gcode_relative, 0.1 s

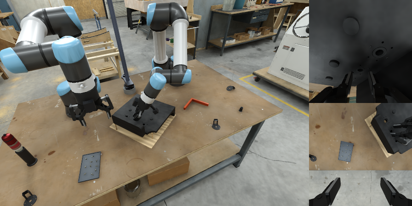R 583 -267 309, 0 0 -100, 0 100 0, 85. L 429 -82 109, -22 -46 -86, 90 -45 1, 37. Camera 1076 -218 724, -72 29 -63, 41 91 -5

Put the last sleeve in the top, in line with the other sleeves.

T2 G91 G1 X0.0 Y0.0 Z0.0 A0.0 B0.0 C0.0 S36.9
